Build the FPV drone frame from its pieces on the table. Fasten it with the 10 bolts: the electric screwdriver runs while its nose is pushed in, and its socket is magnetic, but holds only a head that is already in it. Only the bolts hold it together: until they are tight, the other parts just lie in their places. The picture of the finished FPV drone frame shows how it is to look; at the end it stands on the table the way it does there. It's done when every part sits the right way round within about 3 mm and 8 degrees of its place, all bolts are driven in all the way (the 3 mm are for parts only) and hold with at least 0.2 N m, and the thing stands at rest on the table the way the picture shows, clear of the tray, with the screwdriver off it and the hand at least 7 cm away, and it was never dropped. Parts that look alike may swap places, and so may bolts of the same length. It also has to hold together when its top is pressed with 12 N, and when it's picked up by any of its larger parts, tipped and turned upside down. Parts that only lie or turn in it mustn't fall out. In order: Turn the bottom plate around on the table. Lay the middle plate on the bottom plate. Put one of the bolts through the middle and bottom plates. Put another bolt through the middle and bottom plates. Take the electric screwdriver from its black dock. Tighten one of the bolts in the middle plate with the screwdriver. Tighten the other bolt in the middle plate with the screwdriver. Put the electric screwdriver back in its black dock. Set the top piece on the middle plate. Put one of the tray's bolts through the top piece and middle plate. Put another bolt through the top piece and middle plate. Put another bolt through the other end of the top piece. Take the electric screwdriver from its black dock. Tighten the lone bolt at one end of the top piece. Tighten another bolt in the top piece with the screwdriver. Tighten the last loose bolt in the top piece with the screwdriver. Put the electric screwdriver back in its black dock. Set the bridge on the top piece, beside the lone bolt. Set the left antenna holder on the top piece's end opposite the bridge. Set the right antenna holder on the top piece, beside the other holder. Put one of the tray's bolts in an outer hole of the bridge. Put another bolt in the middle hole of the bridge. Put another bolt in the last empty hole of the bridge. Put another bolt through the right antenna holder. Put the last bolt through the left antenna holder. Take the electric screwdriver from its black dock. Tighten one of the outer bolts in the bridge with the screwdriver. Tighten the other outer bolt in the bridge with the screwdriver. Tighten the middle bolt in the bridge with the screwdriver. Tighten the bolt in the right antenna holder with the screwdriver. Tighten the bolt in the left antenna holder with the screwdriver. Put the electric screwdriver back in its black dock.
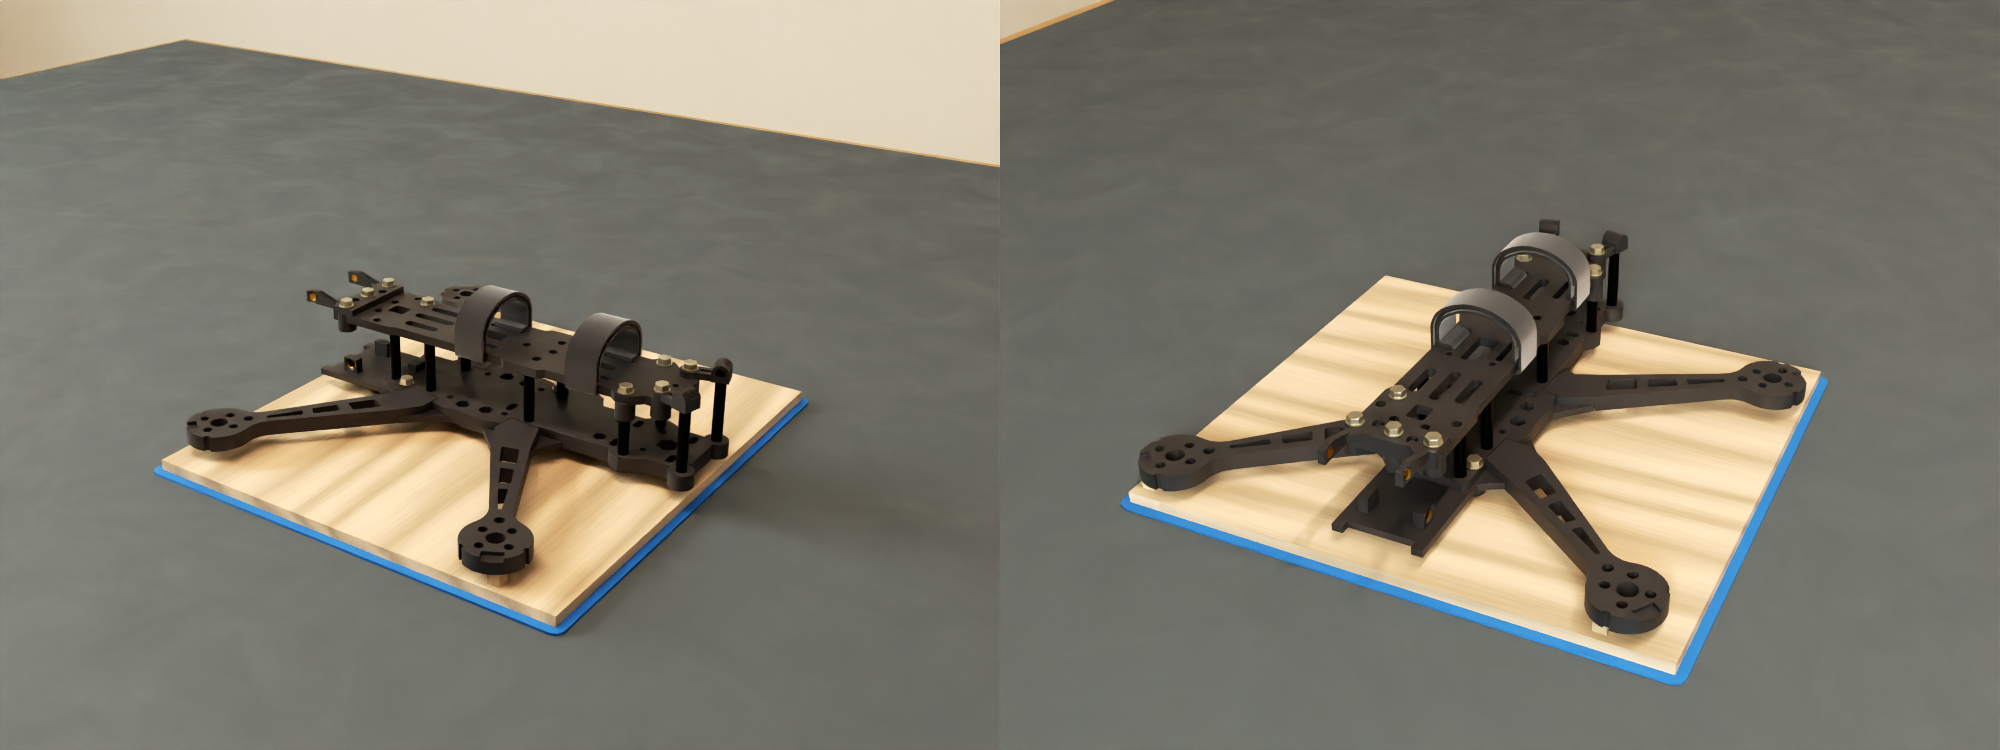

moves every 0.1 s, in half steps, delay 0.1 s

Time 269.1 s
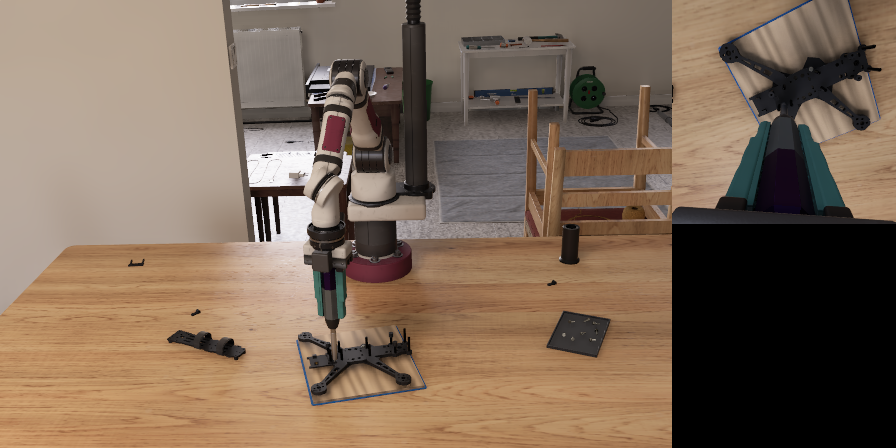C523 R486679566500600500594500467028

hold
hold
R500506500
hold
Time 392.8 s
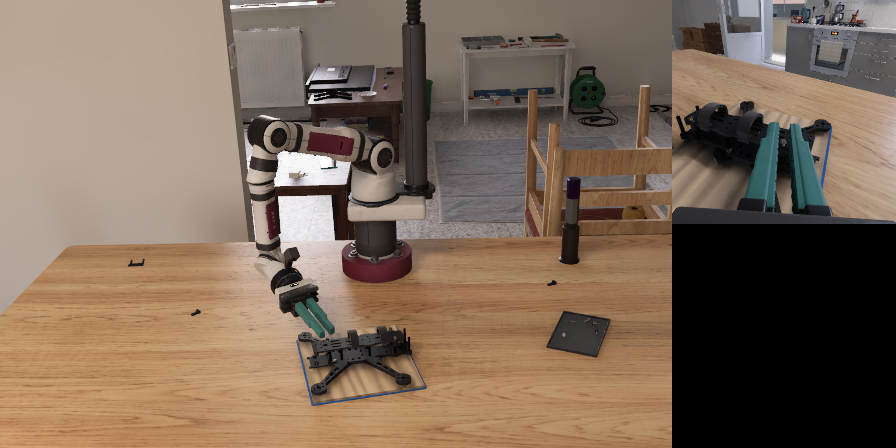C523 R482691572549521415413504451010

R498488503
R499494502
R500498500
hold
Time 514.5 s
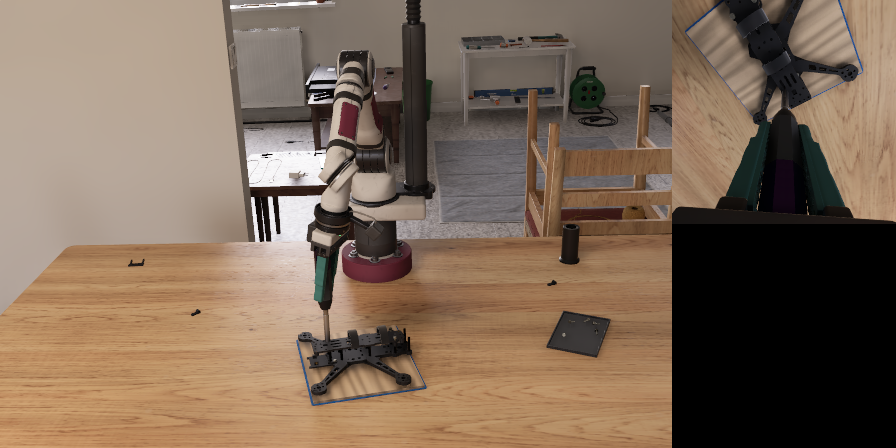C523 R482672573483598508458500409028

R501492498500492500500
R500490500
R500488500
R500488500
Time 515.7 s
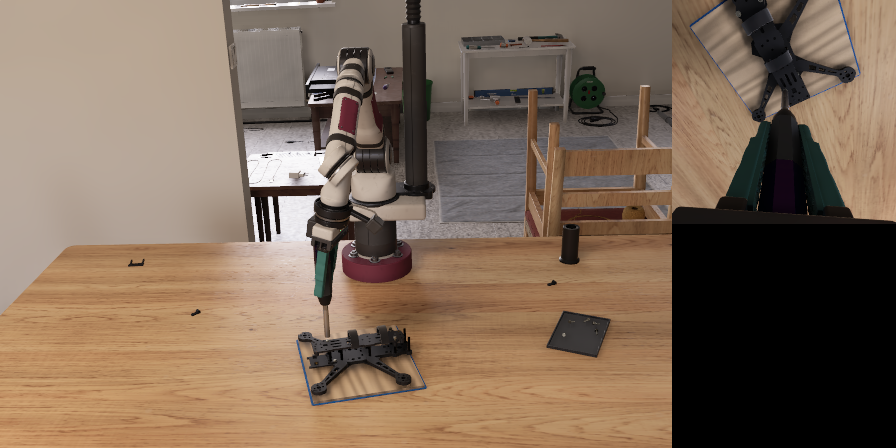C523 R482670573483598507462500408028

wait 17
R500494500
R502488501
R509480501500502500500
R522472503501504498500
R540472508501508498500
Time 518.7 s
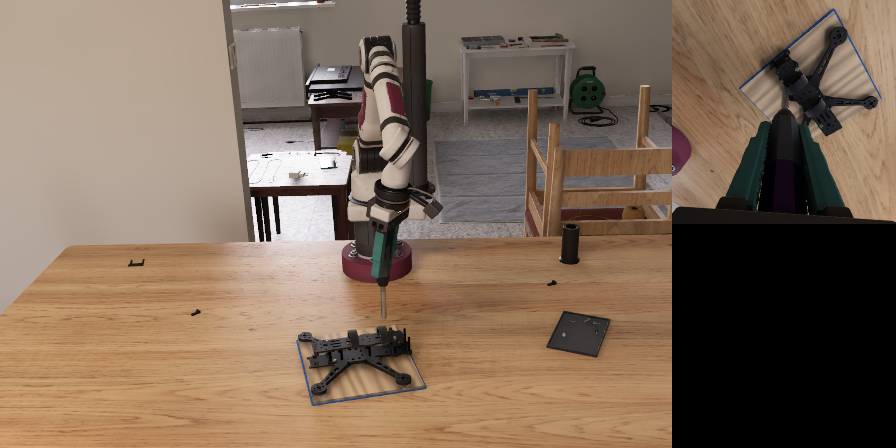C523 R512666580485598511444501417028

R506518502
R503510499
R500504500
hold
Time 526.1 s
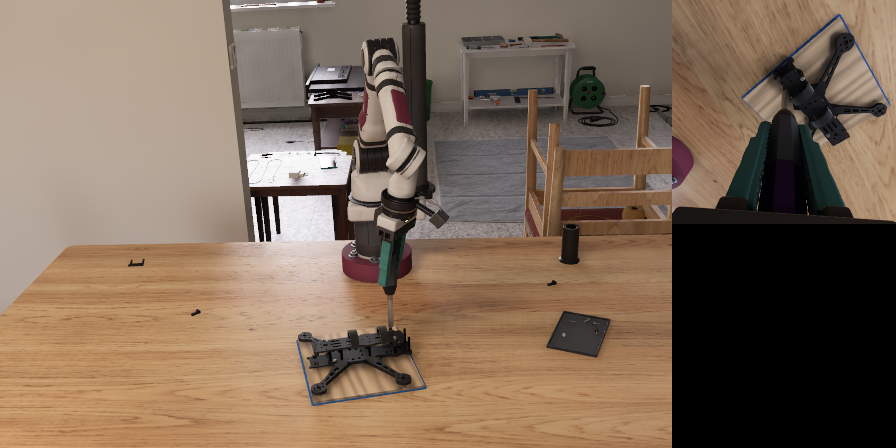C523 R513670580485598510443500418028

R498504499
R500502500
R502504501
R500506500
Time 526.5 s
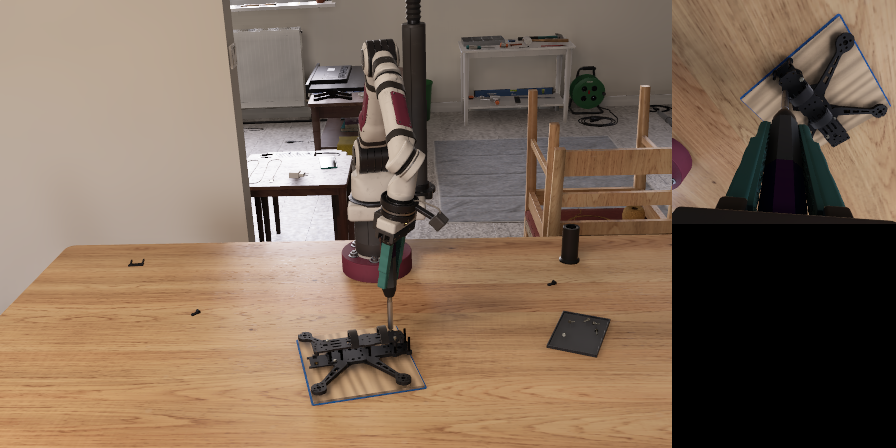C523 R513671580485598510443500418028

R500506500
R500506500
R500506500
R500506500
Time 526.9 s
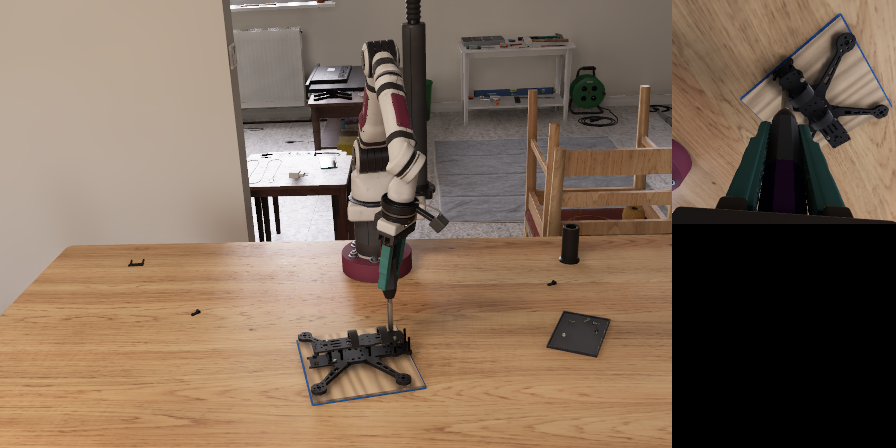C523 R513671580485598511443500418028

hold
R500506500
hold
hold
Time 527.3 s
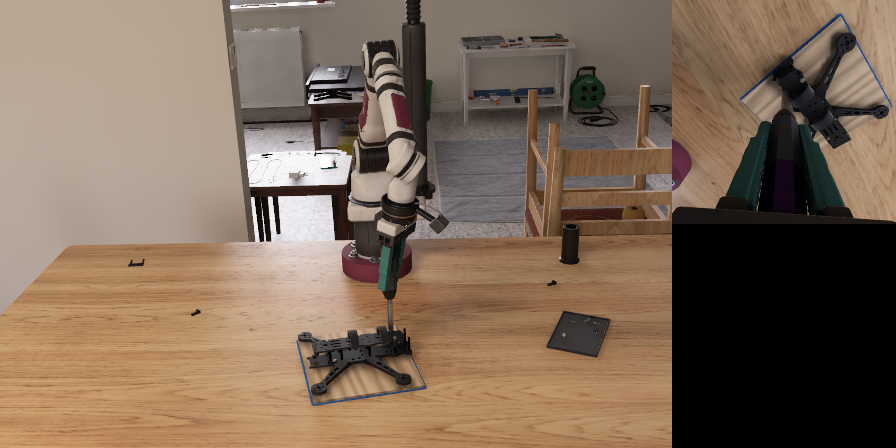C523 R513672580485598511443500418028

hold
R500506500
hold
hold
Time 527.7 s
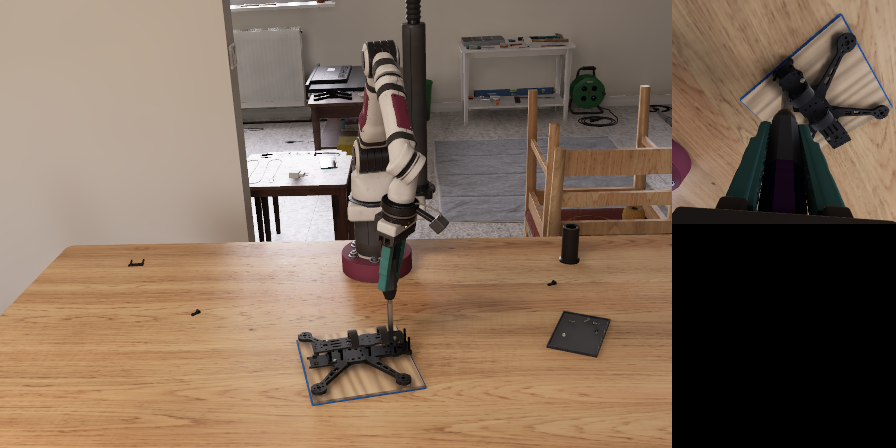C523 R513672580485598511443500418028

hold
hold
hold
R500506500
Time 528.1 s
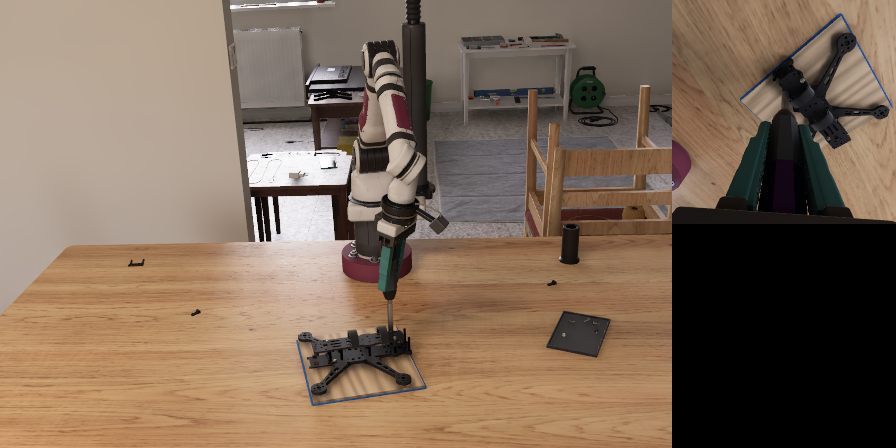C523 R513672580485598511443500418028

hold
hold
hold
hold
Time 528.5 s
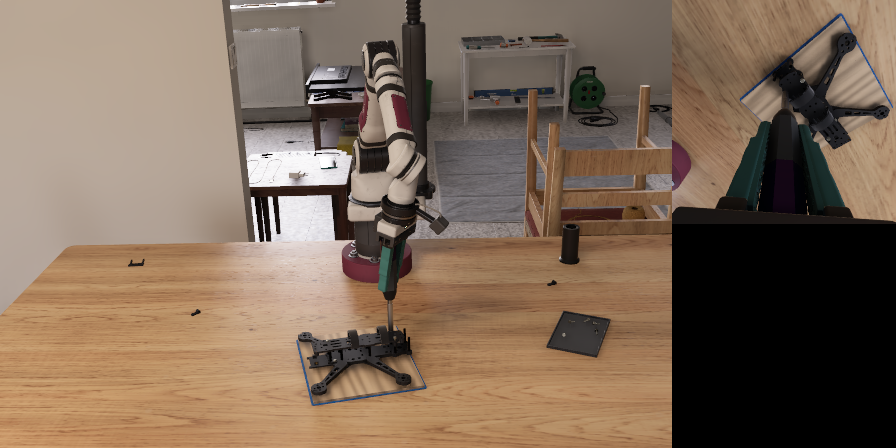C523 R513672580485598511443500418028

hold
R500506500
hold
hold
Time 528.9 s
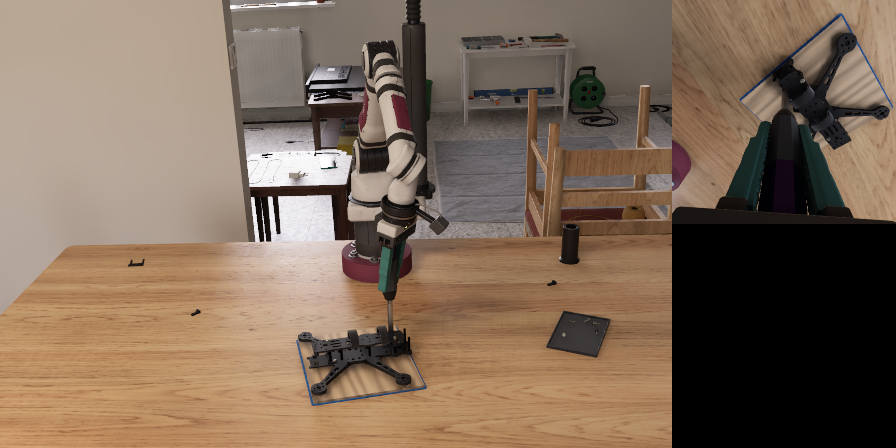C523 R513672580485598511443500418028

hold
hold
hold
hold
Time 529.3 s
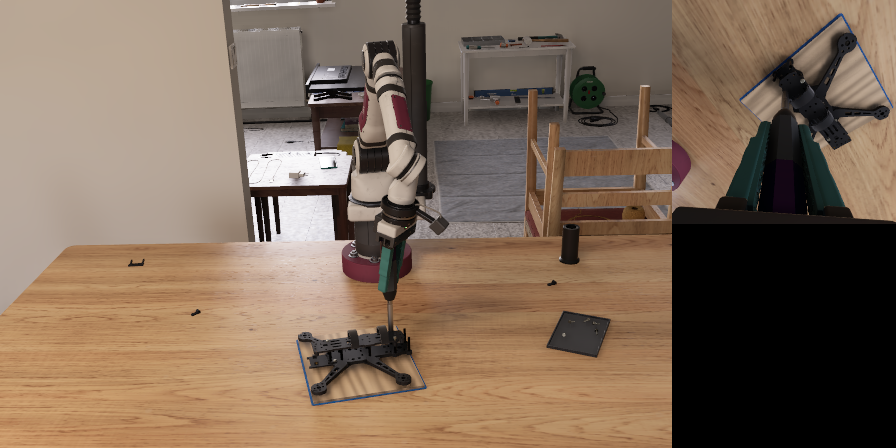C523 R513672580485598511443500418028

R500506500
hold
hold
hold
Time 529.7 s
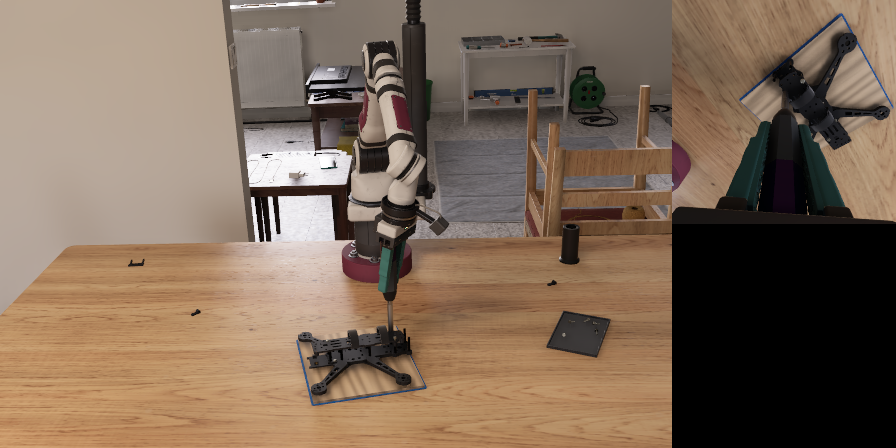C523 R513673580485598511443500418028

hold
hold
R500506500
hold
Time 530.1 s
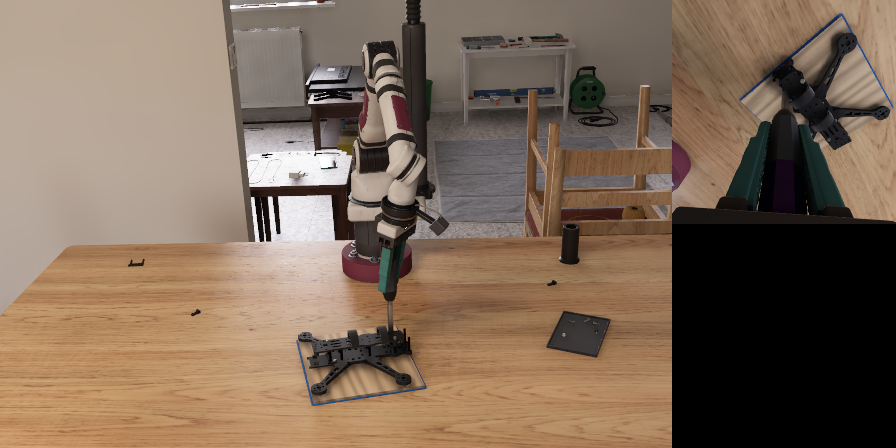C523 R513673580485598511443500418028

hold
hold
hold
hold
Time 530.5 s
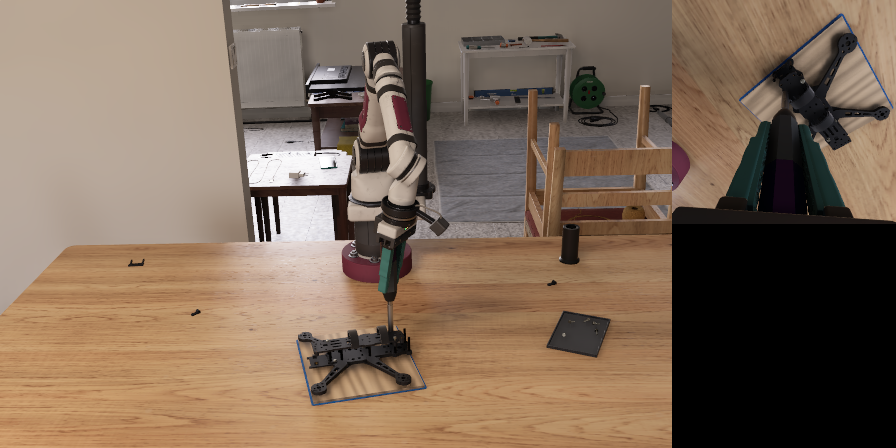C523 R513673580485598510444500417028

R500506500
hold
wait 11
R500502500
R501498498
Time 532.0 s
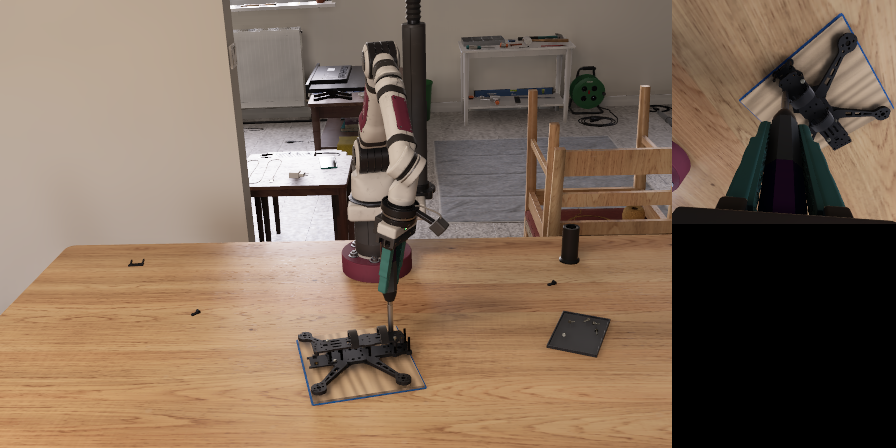C523 R513673580485598511443500418028

R501498498500496500500
R500498500500492500500
R500498500498492499500
R500496500498492499500
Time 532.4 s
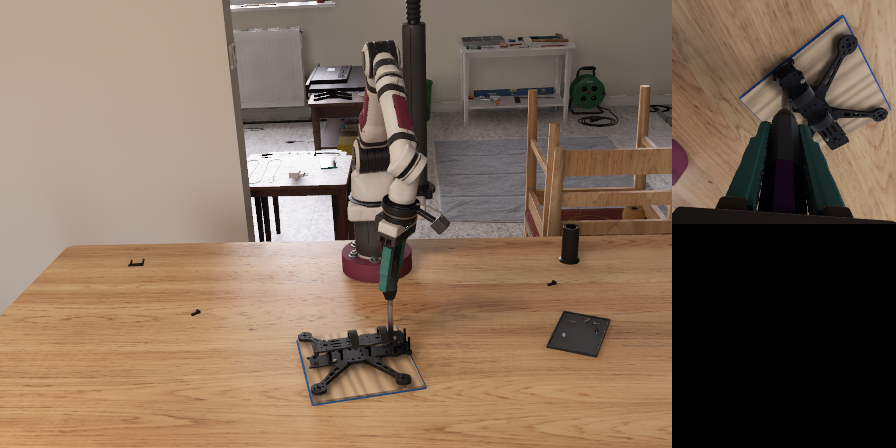C523 R513672579484598510447500415028

R501492498500494500500
R501488498
R500488500
R500490500
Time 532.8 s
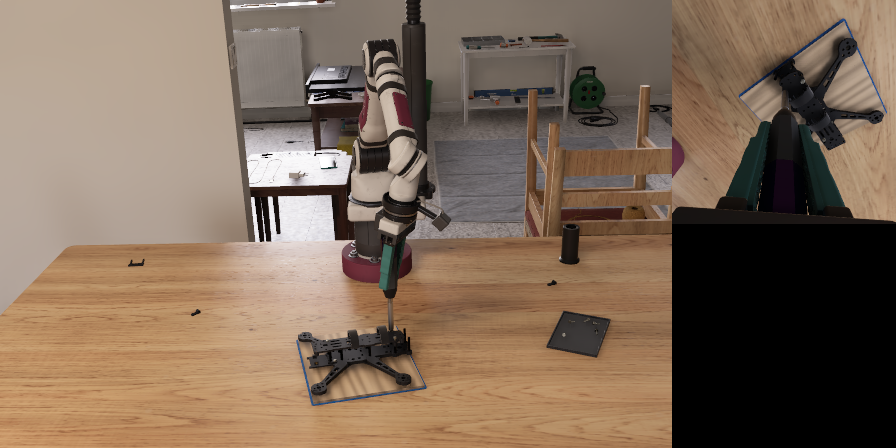C523 R513670579484598509449500414028

R500492500
hold
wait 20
R499496497
R500494493
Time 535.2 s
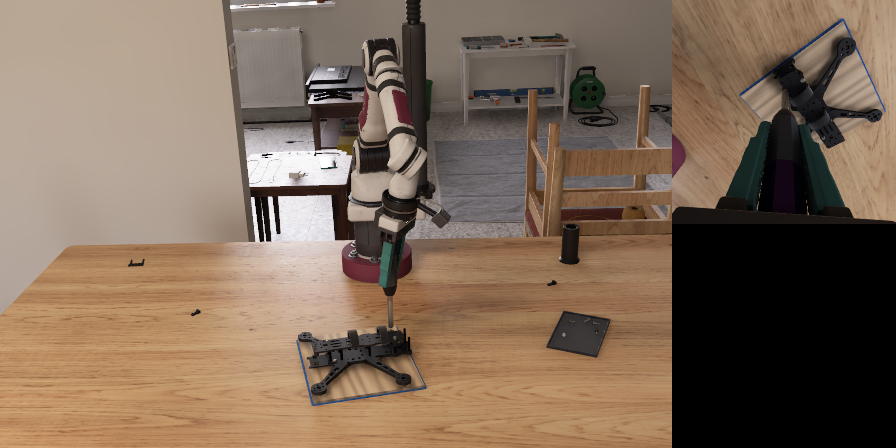C523 R513670579484598510449500414028

R503494485500504500500
R506496477500506500500
R506496473500506500500
R505498472500506500500
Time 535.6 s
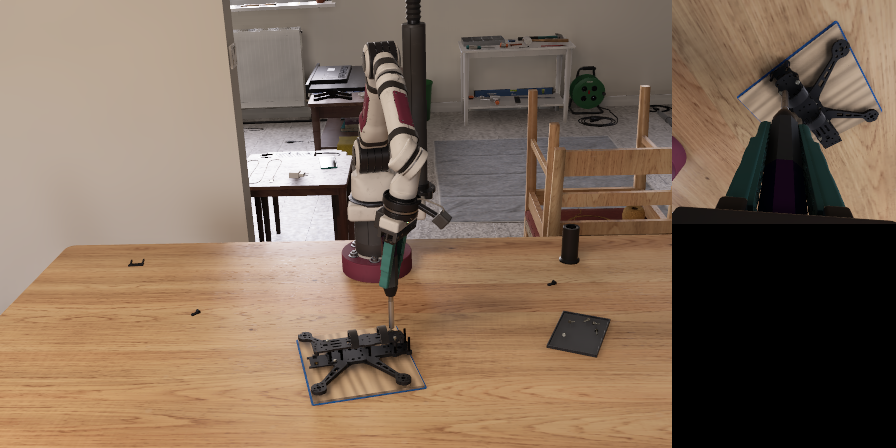C523 R513669576484598510447501415028

R504500476498506499500
R503502485498504499500
R501502491
hold
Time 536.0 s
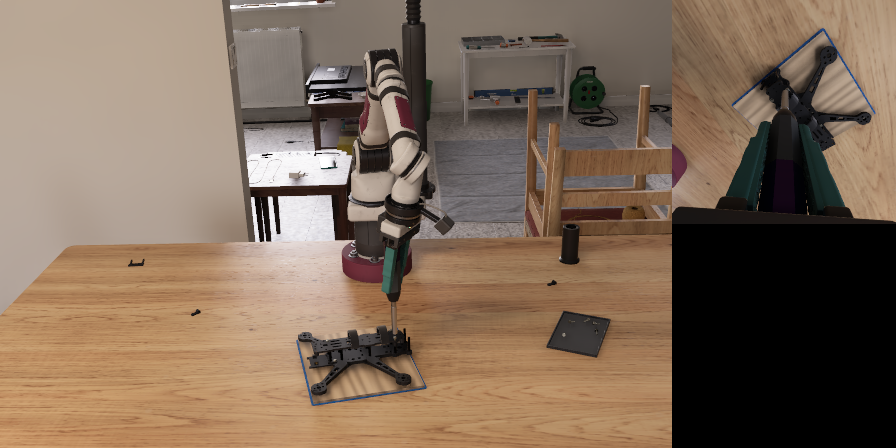C523 R514669571485598511444501417028

hold
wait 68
R501500498
R501502498
R501504498
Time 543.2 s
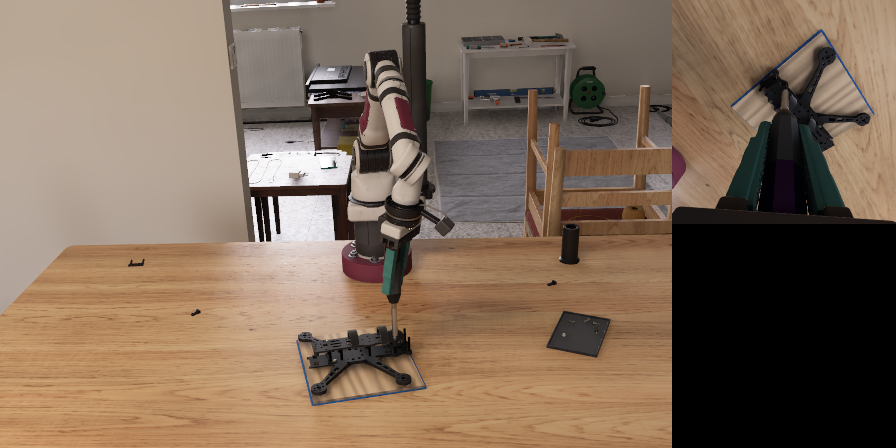C523 R514670571485598511444501417028

R500504500
R500504500
R500506500
R500508500
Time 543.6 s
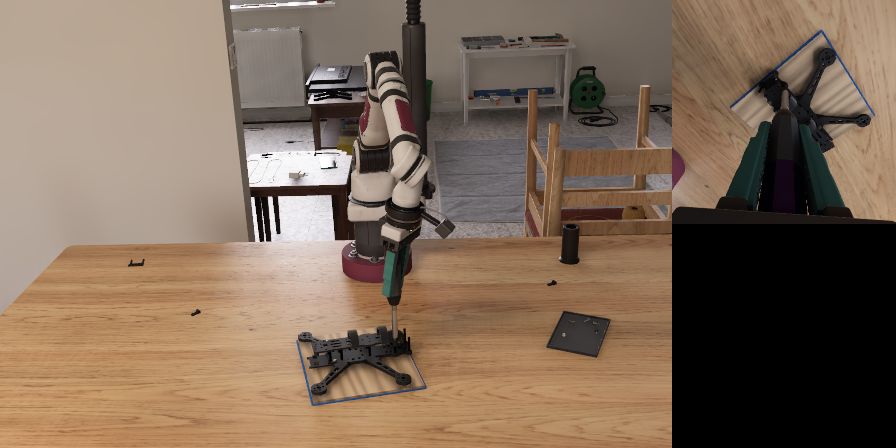C523 R514670571485598511444501417028

R499510502
hold
hold
R500506500
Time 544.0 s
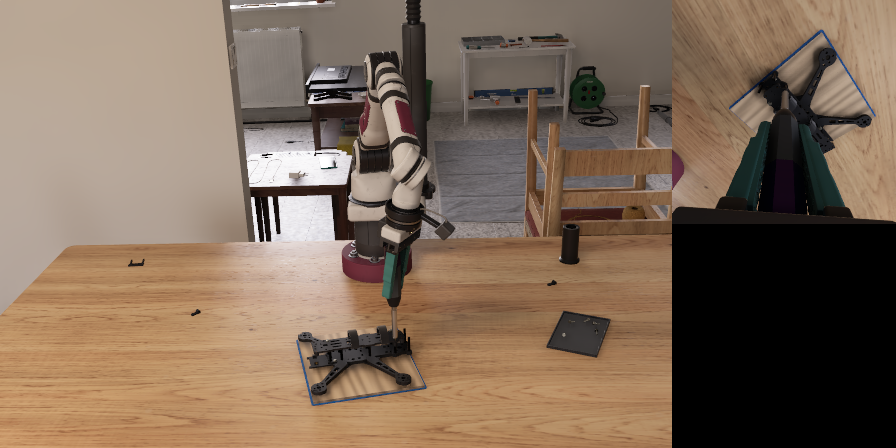C523 R514671571485598511444500417028

R500508500
hold
hold
hold
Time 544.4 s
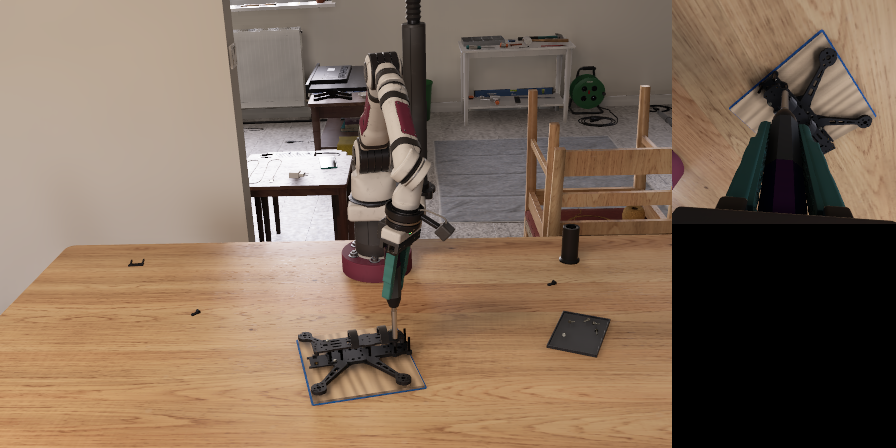C523 R514672571485598511444501417028

hold
R500506500
hold
hold
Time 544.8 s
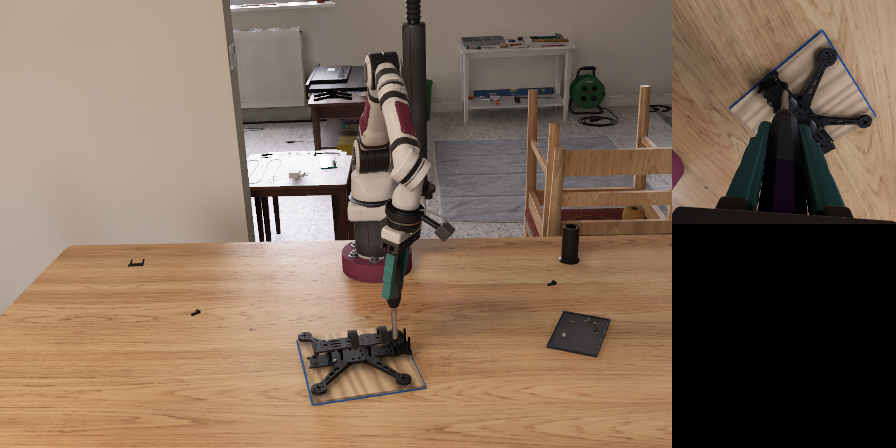C523 R514672571485598511444501417028

hold
hold
R500506500
hold
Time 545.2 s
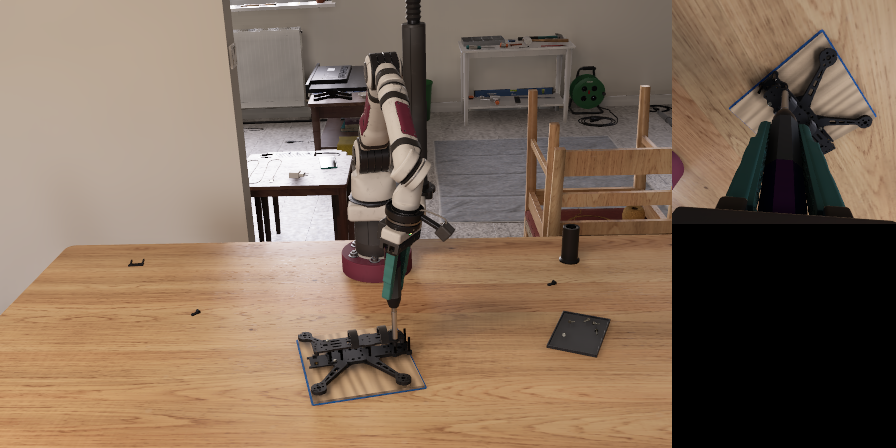C523 R514672571485598511444501417028

hold
hold
hold
R500506500
